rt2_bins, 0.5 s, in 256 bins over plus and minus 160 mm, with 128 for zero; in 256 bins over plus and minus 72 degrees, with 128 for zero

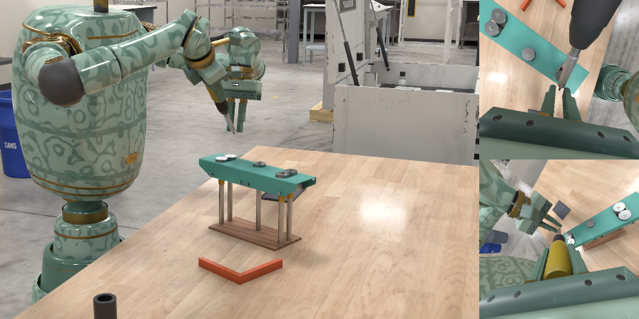R 439 -111 362, 0 70 -71, 77 -45 -45, 34. L 440 19 250, 0 -22 -97, -100 0 0, 15. Base. Camera 1033 -1606 635, -32 91 -26, 94 34 1

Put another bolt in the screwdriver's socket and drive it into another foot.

0 128 128 129 128 128 128 199 128 133 135 128 128 128 221 128 128 128
